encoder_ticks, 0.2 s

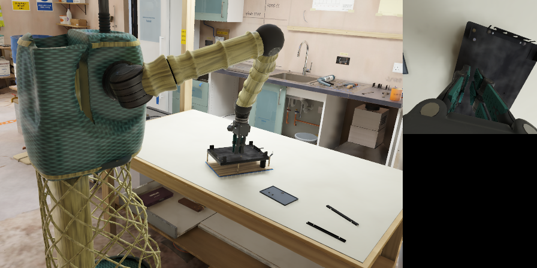R joints 113 20 37 106 108 44 77, 684 -78 121, -3 1 -100, 18 98 0, 13. Torso joints 736. Base. Camera -385 -1391 800, 51 79 -34, 85 -53 4
3337,2280,2473,3255,3275,2550,2928,13,736,0,0,2048

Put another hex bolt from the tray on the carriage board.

3342,2284,2474,3258,3277,2553,2925,13,736,0,0,2048
